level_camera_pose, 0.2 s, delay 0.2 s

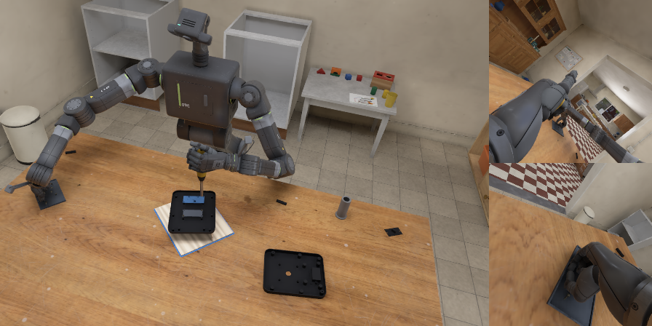R -745 1127 1044, 0 100 0, -66 0 75, 0, tips 18 39 106, 19 52 108, 6 44 73, -10 40 65, -21 39 59. L -137 783 997, -85 -12 52, 49 19 85, 0, tips 66 -95 79, 22 -43 78, 5 -39 76, -11 -39 75, -29 -46 75. Base. Camera 1126, 5 65 76, 100 -7 0
R314782511500600500434500575000t500500500i500500500m500500500r500500500l500500500 L466696499415488552549519585000t500500500i500500500m500500500r500500500l500500500 B500500500

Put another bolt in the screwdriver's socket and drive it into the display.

R314781511t500505498i501494496m500500495r500500496l501501495 Lt498499501i500500496m500499495r500499496l500500498
